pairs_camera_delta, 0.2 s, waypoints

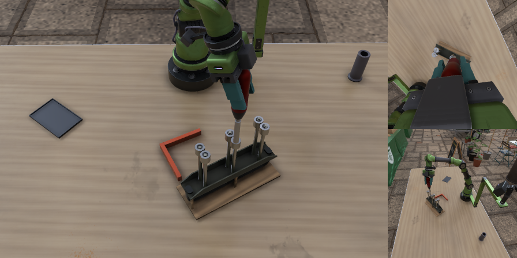R 98 -67 807, 32 70 64, -41 71 -57, 39. Camera 956, -2 -63 -78

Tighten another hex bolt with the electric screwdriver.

position x=+9 y=-2 z=+2 rotation rx=-0.1 ry=+0.0 rz=-0.8 grip=-10
